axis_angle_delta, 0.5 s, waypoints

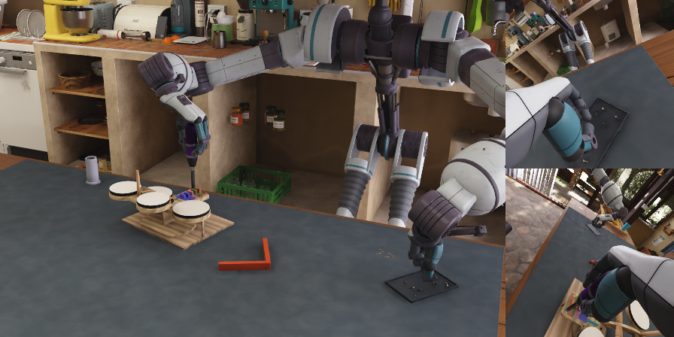R 618 -408 963, 4 2 -100, 22 97 3, 24, tips 22 36 153, 34 79 154, 9 81 154. L 731 305 789, -4 2 -100, 91 41 -3, 0, tips 24 -45 133, 27 -72 136, 9 -54 93. Base. Camera 2017 472 1547, -84 -41 -37, -44 90 0

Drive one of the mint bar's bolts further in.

right position: 0.0 0.0 0.6; rotation: 0.00 -0.03 -1.00 5.8; gripper: 0.9; thumb: 0.1 2.2 -0.7; index: -0.1 -0.7 -0.2; middle: -0.1 -1.3 -0.5
left position: 0.0 0.0 0.0; index: 0.0 0.0 0.0; middle: 0.0 -0.1 -0.1
base: 0.0 0.0 0.0
